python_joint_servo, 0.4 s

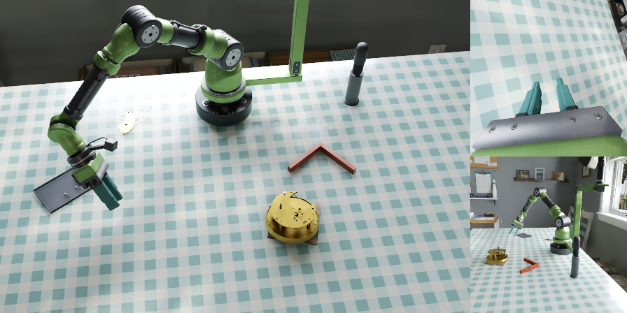R joints 54 45 -5 88 25 79 -18, 360 -311 817, 45 45 -77, 88 -10 46, 32. Camera 1229 -98 1974, -64 7 -76, 11 99 0
arm.servo_j([0.944, 0.791, -0.084, 1.528, 0.430, 1.372, -0.318])
arm.gripper.move(0.032)

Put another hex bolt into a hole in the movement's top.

arm.servo_j([0.965, 0.950, -0.257, 1.276, 0.382, 1.663, -0.186])
